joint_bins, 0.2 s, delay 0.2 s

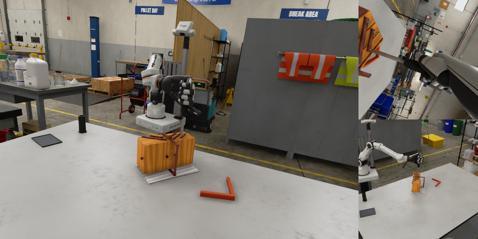R joints -36 33 72 -74 -53 16, 644 644 314, 67 69 -27, -69 72 9, 0, tips 92 136 113, 31 50 89, 8 54 79, -17 57 81, -41 61 67. Torso joints 356. Base. Camera 1332 1049 503, -81 -51 -30, -56 82 10

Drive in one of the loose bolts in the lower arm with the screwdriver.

128 128 128 128 128 128 0 128 128 128 128 128 128 128 128 128 128 128 128 128 128 128 128 128 128 128
